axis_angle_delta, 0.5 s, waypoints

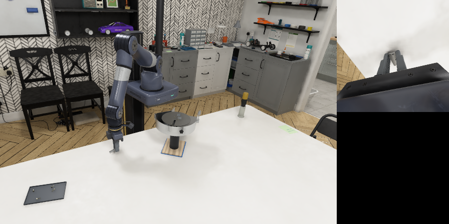R 277 -411 17, -1 0 -100, 98 -21 -1, 18. Base. Camera 1184 -895 776, -64 61 -46, 67 74 5

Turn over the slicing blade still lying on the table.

position: 0.0 0.0 0.4; rotation: 0.08 0.06 -0.99 1.0; gripper: 0.0
